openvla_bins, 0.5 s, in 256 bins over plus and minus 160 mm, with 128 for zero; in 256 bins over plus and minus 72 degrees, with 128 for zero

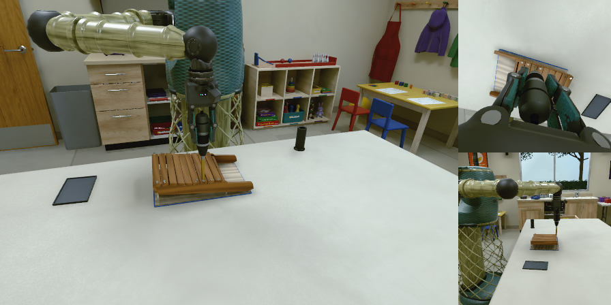R -75 -53 773, -2 89 45, -97 10 -24, 35. Base. Camera 517, 2 -89 -45

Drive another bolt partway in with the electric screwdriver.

112 126 123 128 128 128 58 128 128 128
